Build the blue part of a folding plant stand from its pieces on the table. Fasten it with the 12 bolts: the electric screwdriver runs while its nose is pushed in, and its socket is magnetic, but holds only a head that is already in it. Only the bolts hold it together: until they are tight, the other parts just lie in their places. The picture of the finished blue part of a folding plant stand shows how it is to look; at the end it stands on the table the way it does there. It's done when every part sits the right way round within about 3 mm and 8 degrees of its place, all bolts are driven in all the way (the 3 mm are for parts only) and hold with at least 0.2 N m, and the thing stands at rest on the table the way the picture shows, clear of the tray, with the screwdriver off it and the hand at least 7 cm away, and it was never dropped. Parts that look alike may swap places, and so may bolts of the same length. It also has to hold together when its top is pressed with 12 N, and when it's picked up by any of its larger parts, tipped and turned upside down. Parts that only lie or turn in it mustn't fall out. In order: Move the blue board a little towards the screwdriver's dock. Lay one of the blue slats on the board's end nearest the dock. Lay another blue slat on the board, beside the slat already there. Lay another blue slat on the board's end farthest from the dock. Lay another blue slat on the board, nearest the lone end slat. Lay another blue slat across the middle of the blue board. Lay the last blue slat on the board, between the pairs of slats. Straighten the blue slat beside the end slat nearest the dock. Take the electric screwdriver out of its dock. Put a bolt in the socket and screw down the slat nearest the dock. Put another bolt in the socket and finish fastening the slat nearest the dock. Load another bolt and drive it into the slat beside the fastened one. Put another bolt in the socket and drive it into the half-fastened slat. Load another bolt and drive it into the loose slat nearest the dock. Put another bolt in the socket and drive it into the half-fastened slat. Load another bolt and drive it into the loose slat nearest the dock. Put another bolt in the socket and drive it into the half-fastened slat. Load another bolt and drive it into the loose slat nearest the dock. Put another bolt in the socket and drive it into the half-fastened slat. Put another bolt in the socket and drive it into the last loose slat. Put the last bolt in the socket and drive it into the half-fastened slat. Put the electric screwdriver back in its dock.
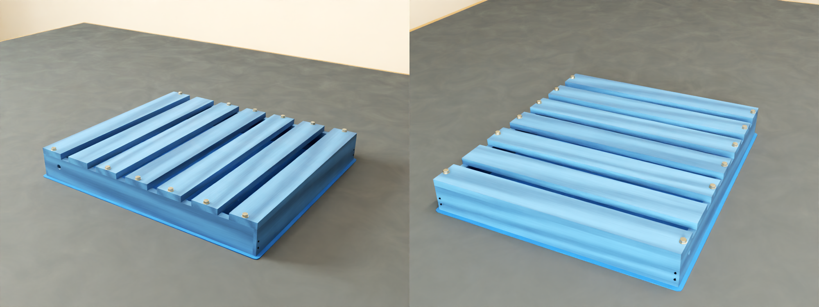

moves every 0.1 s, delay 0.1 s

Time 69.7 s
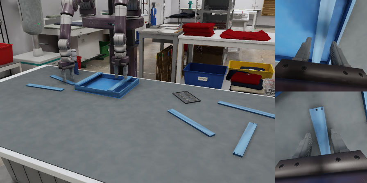C523 R385629610500600501435500424050e391513647 L474615582500600500591500459050e478494611

R500508500
R500505500
R500503501
hold
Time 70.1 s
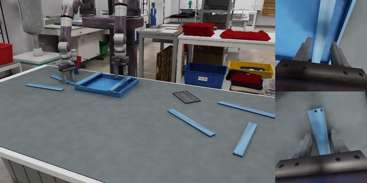C523 R385632610500600501435500424050e391516647 L474615582500600500591500459050e478494611

hold
R500499502499499500472
hold
R500499501500500500500
